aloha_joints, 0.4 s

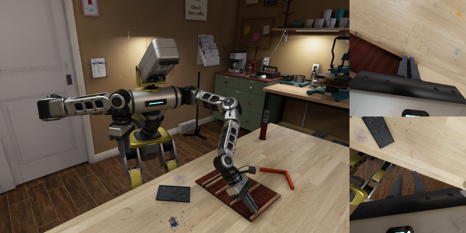R joints 110 56 -91 113 -73 100 9, 384 -225 255, 0 0 -100, 77 -64 0, 27. L joints 93 19 -127 71 -125 58 -75, 643 206 41, 59 33 -73, 49 -87 0, 6. Torso joints 350. Base. Camera 1121 -346 679, -85 38 -36, 41 91 0
[1.620, 0.327, -2.218, 1.241, -2.184, 1.008, -1.307, 0.06, 1.926, 0.973, -1.582, 1.978, -1.274, 1.750, 0.149, 0.25, 0.350, 0.000, 0.000, 0.000]

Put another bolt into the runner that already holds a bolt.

[1.609, 0.324, -2.221, 1.235, -2.193, 1.003, -1.298, 0.00, 1.926, 0.972, -1.582, 1.978, -1.275, 1.750, 0.149, 0.25, 0.350, 0.000, 0.000, 0.000]
